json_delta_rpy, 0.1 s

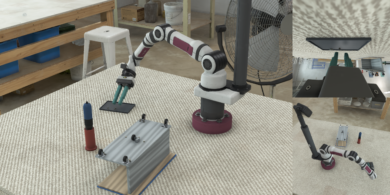R 105 -449 35, 80 20 -57, -21 98 5, 20. Camera 1475 824 887, -71 -57 -41, -61 79 -3

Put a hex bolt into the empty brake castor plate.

{"arm": {"position": {"x": -1.0, "y": -0.8, "z": 0.3}, "rotation": {"roll": -0.4, "pitch": -2.9, "yaw": -0.7}}}
